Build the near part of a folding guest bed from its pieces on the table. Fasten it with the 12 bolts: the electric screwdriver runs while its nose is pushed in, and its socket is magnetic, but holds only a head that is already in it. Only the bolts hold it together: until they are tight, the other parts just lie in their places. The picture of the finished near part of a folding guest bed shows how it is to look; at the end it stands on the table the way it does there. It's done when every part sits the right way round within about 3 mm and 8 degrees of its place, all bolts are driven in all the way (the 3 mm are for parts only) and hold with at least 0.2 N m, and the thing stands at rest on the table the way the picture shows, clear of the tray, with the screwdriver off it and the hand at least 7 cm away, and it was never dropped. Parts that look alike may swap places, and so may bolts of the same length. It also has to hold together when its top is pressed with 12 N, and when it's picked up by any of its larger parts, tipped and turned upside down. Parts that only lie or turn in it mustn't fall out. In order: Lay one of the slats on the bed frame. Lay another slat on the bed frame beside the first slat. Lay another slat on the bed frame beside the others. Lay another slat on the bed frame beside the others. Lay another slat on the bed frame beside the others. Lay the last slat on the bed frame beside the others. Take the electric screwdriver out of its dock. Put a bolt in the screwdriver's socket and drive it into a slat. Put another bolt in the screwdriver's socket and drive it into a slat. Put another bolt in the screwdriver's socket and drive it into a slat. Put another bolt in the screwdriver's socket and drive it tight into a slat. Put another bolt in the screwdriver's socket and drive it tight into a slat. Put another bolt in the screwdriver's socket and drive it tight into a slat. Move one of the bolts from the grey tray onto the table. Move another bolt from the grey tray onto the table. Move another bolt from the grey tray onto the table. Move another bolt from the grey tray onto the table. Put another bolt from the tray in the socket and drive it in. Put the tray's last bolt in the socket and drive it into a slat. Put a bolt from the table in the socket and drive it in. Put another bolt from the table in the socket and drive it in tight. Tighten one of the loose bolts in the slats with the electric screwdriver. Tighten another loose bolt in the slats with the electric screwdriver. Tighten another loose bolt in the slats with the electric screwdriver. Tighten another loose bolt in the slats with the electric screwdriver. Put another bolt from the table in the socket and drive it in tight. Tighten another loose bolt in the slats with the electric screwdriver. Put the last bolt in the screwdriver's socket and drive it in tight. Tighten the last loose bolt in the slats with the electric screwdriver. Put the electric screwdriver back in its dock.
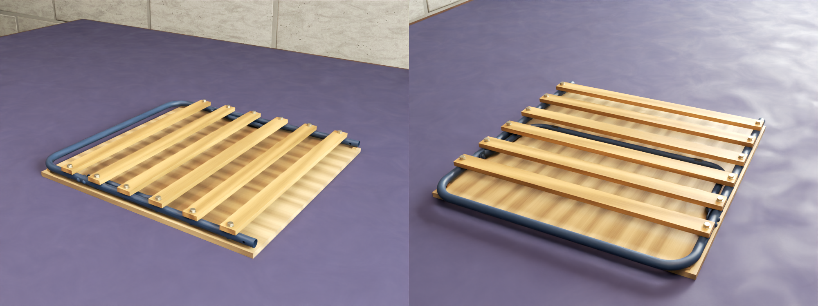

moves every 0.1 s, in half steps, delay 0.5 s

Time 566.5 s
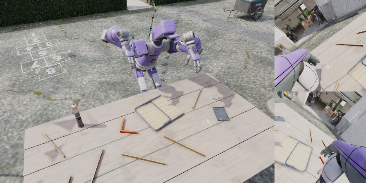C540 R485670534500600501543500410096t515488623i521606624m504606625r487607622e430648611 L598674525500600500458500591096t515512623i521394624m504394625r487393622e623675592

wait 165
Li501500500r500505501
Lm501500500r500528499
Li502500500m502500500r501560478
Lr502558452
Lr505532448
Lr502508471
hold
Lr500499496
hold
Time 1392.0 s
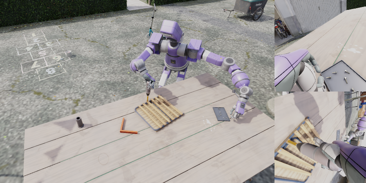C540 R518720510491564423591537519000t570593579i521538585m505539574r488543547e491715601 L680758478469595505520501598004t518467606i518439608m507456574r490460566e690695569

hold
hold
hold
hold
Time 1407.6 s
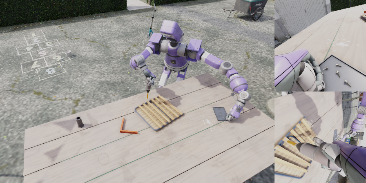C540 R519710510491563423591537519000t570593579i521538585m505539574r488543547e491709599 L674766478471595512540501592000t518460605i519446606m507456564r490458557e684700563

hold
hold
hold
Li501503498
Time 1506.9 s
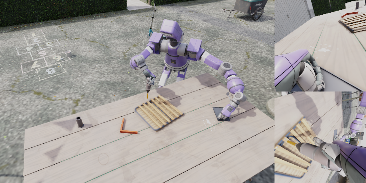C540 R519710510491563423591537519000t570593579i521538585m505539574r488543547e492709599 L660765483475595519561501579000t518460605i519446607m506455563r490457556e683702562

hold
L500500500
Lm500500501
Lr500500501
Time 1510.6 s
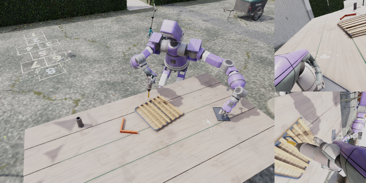C540 R523705512493563423592534519000t570593579i521538585m505539574r488543547e493708598 L658753484484598513565501576000t518459605i519446607m506456567r490459560e690695569

R596516512500496487500e504502498 L457490536454532473500
R594524511499496489500e508504498 L456492539453534476500
R583530507499498489500 L458494538453534480500
R575538504500498491500i500498494 L456498539453538485500e514492533
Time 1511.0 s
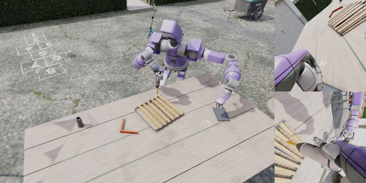C540 R542701515500562422595525520000t570593579i521538584m505539573r488543547e499711595 L651745490509599486577502563000t518459605i519446607m506456567r490459560e697689579

R558538501 L456500539455542488500
R542534500501500497500 L457500536456542492500
R534532497 L456506539460546495500
R529522495 L456504539462550500500
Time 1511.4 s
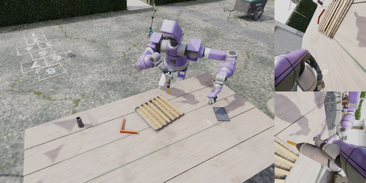C540 R562705517507561421596517521000t570593579i521538584m505539573r488543547e502713594 L643742496519585450590505543000t518459605i519446607m506456567r490459560e701684587

R524516495 L459508539468554502500
R518512496 L458508538470556503500
R508506498 L458510533476558505500
L457510531480560505500
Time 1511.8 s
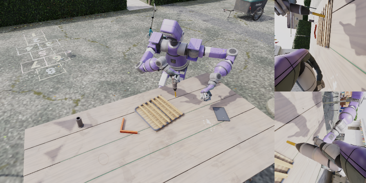C540 R574713517509561421597514522000t570593579i521538584m505539573r488543547e507718593 L633741503505562422599507512000t518459605i519446607m506456567r490459560e703685593

R501498502 L457512531486562504500
L456512530492562502500
L457514527497562499500
L458514524498562496500
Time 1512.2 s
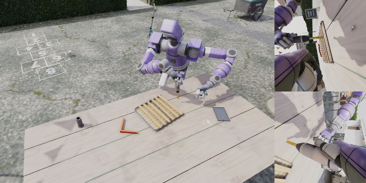C540 R578717516509561421597514522000t570593579i521538584m505539573r488543547e509719593 L623741511472543414596507472000t518459605i519446607m506456567r490459560e703688593

L457516525499564494500
L458520522500562491500
L457524521501560488500
L456530519501554488500
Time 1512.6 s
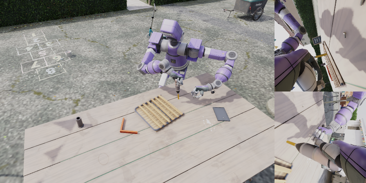C540 R578717516509561421597514522000t570593579i521538584m505539573r488543547e509719593 L612744518436534432574505433000t518459605i519446607m506456567r490459560e699690583

L456540514501546488500
L456546510499536489500
L459542506499522494500
L460536504500512496500
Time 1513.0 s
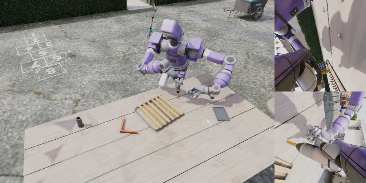C540 R578717516509561421597514522000t570593579i521538584m505539573r488543547e509719593 L603748525414538467537502407000t518459605i519446607m506456567r490459560e689695568

L470528501499504498500
L476522500
L485516501
L491512500
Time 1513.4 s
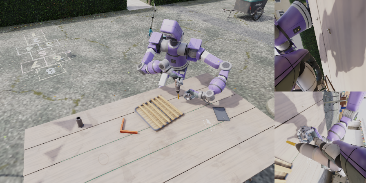C540 R578717516509561421597514522000t570593579i521538584m505539573r488543547e509719593 L594757529411545495506500400000t518459605i519446607m506456567r490459560e676700556

L496506500
hold
L500500500
hold
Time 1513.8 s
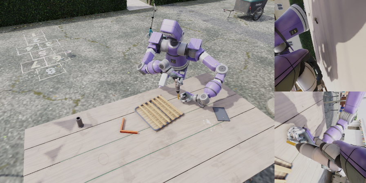C540 R578717516509561421597514522000t570593579i521538584m505539573r488543547e509719593 L588762530411545498502500400000t518459605i519446607m506456567r490459560e672703553

hold
hold
hold
L500500500
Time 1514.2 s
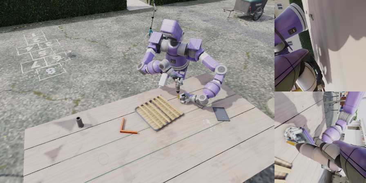C540 R578717516509561421597514522000t570593579i521538584m505539573r488543547e509719593 L587764530411546498503500400000t518459605i519446607m506456567r490459560e671704553

L500502500
hold
L500502500
L500502500
L501504502
hold
L500500500
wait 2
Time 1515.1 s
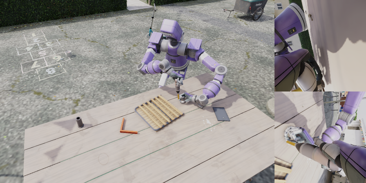C540 R578717516509561421597514522000t570593579i521538584m505539573r488543547e509719593 L587764530411546498503500400000t518459605i519446607m506456567r490459560e671704553

hold
hold
hold
hold
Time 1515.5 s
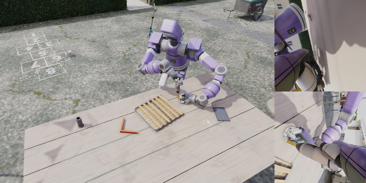C540 R578717516509561421597514522000t570593579i521538584m505539573r488543547e509719593 L587764530411546498503500400000t518459605i519446607m506456567r490459560e671704553

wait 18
R501500502 L501500502
R503504507
R507510510 L500502500
R509512514 L500504500
R508512512
R506510508
R504510503
R503506501 L500502500
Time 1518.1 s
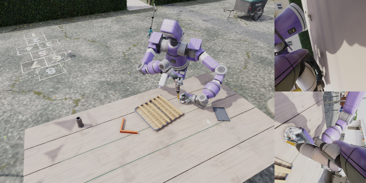C540 R579718516509561421597514522000t570593579i521538584m505539573r488543547e509720593 L587764530411546498503500400000t518459605i519446607m506456567r490459560e671704553

R500504500
R500502500
hold
R501500502
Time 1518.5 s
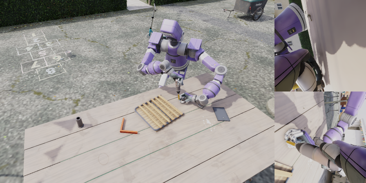C540 R580720518509561421597514522000t570593579i521538584m505539573r488543547e509722594 L587764530411545498503500400000t518459605i519446607m506456568r490459560e671704553

R501502502
hold
R502502499
hold
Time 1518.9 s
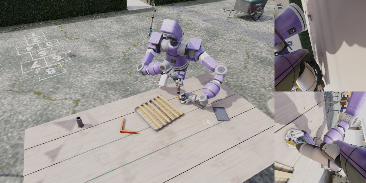C540 R581722518509561421597514522000t570593579i521538584m505539573r488543547e509723594 L587764530411546498503500400000t518459605i519446607m506456568r490459560e671704553

hold
R500500500
hold
hold
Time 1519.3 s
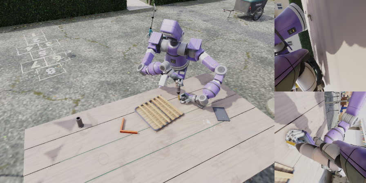C540 R581722518509561421597514522000t570593579i521538584m505539573r488543547e509723595 L587764530411546498503500400000t518459605i519446607m506456568r490459560e671704553

hold
Lt500499500i500502499
Lt501497499i501504498m500500499r500500499
Lm500500497r500499497
L500504500
Lt500496498m500500497r500499497
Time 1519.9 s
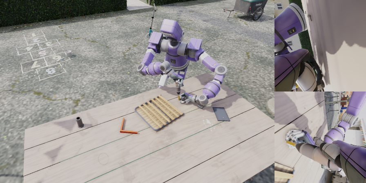C540 R581722518509561421597514522000t570593579i521538584m505539573r488543547e510723594 L587764530411545498503500400000t518459605i519446607m506456567r490459560e671704553

Lm500499498
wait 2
R502502499
R501504497
R501506497i500498494
R501508497
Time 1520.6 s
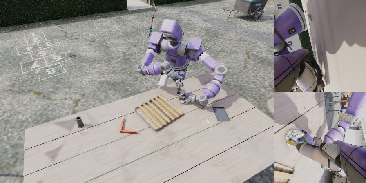C540 R581722518509561421597514522000t570593579i521538584m505539573r488543547e510723594 L587764530411545498503500400000t518459605i519446607m506455563r490457556e671704553

R502508499
hold
hold
R501506497
hold
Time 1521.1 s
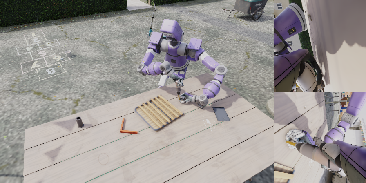C540 R581723518509561422597513522000t570593579i521538584m504538573r488543547e510723594 L587764530411545497503500400000t518459605i519446607m506455563r490457556e671704553

hold
hold
hold
hold
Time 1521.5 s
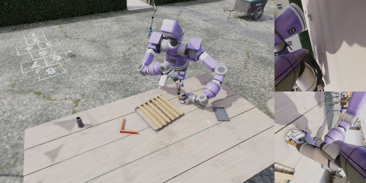C540 R581723518509561422597513522000t570593579i521538584m504538573r488543547e510723595 L587764530411545497503500400000t518459605i519446607m506455563r490457556e671704553

hold
R500500500
R500498500
R498494501
R498492501
R497486499 Lt501496498
R496480500
R496476500
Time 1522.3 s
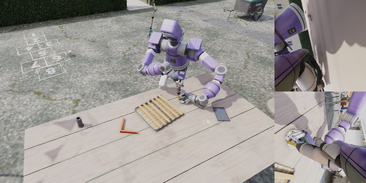C540 R581723518509562422597513522000t570593579i521538584m504538573r488543547e510723594 L587764530411545498503500400000t518459605i519446607m506455563r490457556e671704553

R496476495
R498478490 Lt500497499
R498482487
hold
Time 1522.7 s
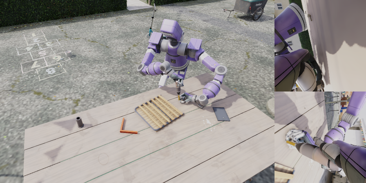C540 R581722518509561421597514522000t570593579i521538584m505539573r488543547e509723594 L587764530411545498503500400000t517459605i519446607m506455563r490457556e671704553

R499496498
hold
R500498500 Lr500499499
R500498500
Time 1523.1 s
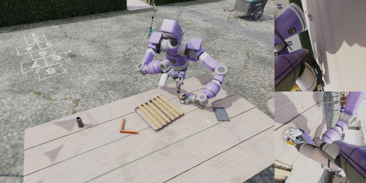C540 R580717517509561421597514522000t570593579i521538584m505538573r488543547e510720592 L587764530411545498503500400000t518458605i519447607m506455563r490457556e671704553

Li500504499
hold
Lt501497498
hold
Lt501496498
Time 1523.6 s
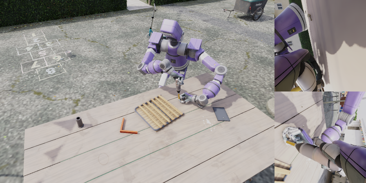C540 R580716516509561421597514522000t570593579i521538584m505538573r488543547e510719592 L587764530411545498503500400000t518457605i519447606m506455563r490457556e671704553

hold
hold
Li501504498
hold
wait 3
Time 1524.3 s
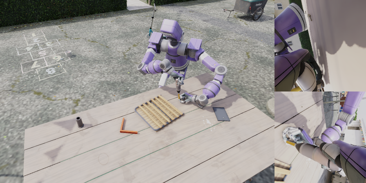C540 R580716516509561421597514522000t570593579i521538584m505538573r488543547e510719592 L587764530411545498503500400000t517457606i519447607m506455563r490456555e671704553

hold
hold
hold
hold
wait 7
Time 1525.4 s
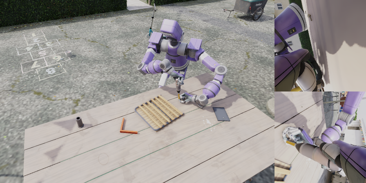C540 R580716516509561421597514522000t570593579i521538584m505538573r488543547e510719592 L587764530411545498503500400000t518457606i519447607m506455563r490456555e671704553

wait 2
R489492501502500499500 L509498500t500498498i500503499m500500501r500501502
R479484501 L520486499t500501500i500501500m500501506r500501505
R467472505503500496500 L529472500499500498500t500507501i499494501m500501509r500503508
R461462507 L536460501t500503501i499497501m500501505r500501507
R454448511503494501500 L539446499497500495500t500507501i499493501m500500502r500501505
R453438513503488505500 L541436494494498487500t500505500m500500502r500501503
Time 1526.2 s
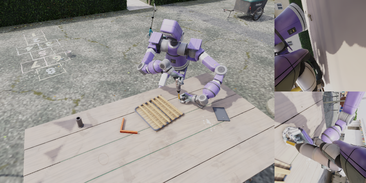C540 R580716516509561421597514522000t570593579i521538584m505538573r488543547e510719592 L587764530411545498503500400000t518457606i519447607m506455563r490456555e672704553

R443434516503480512500 L550432483489498477500
R432438519501472517500 L559430474482498467500i500498500m500500502
R424456523499466521500 L569436467478498459500m500500502
R423480525498464523500 L576448464476498454500
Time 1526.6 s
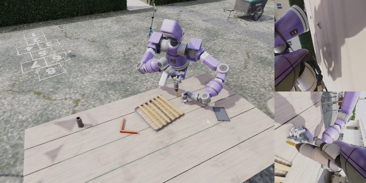C540 R573710517510561422597512522000t570593579i521537584m505538573r488543547e505715593 L594758530412547497503499400000t518462606i519444608m507456571r490459564e678699557

R439506520498470519500 L581462461475502452500
R456522514498478514500 L583470456472504451500
R477522507500488509500 L583478456475508452500
L587482454479512452500e491480491
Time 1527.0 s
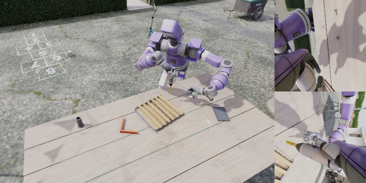C540 R560698521518563424590521538000t570593579i521537584m505538573r488543547e499705593 L605744525422562490503488401004t518467606i518439608m507456573r490460566e684691562

L588486456485514454500
L589490455487518455500
L590492453491522453500
L588494452494526454500
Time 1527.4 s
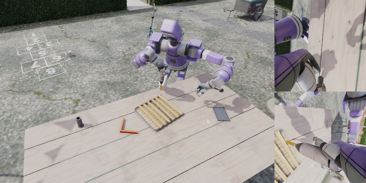C540 R549699525525563426578532554000t570593579i521537584m505538573r488543547e495704596 L623737516446581476495469405004t518467606i518439608m507457574r490460566e686687563

L588496452498528454500e470486474
Re497502499 L589498453504530452500
R499498503e498504496 L587498454505532451500
L581502457508532452500e468498475
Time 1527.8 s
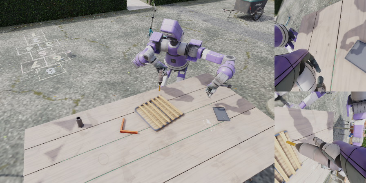C540 R549700525525563427577533554000t570593579i521537584m505538573r488543547e495704596 L643735506471591471473463411004t518467606i518439608m507457574r490460566e683684560

R500496500501500502500e498502496 L574500460507528455500
R500492500 L560496467506524462500e477490484
L538504482504516476500
L513498490
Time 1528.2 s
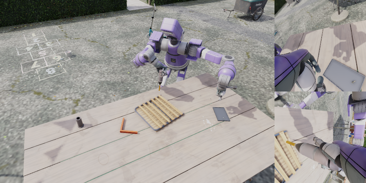C540 R548700525525563426577533554000t570593579i521537584m505538573r488543547e495704596 L663733496496597474446476420004t518467606i518439608m507457574r490460566e677683555

hold
hold
hold
R501498502 B503498500
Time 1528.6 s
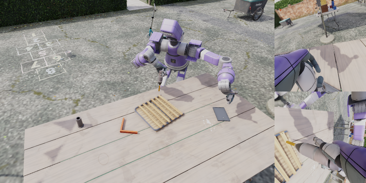C540 R548700525524563426577533554000t570593579i521537584m505538573r488543547e495703596 L679733488520595477428498431004t518467606i518439608m507457574r490460566e672681552

B511491500
B520483500
B526478499
B525478499
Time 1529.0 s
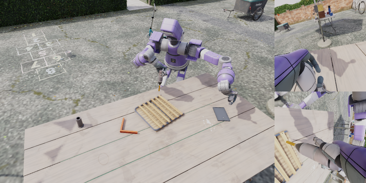C540 R548700525524563426577533554000t570593579i521537584m505538573r488543547e495703597 L679733488521595477427500432004t518467606i518439608m507457574r490460566e672682552

B517485500
hold
hold
hold
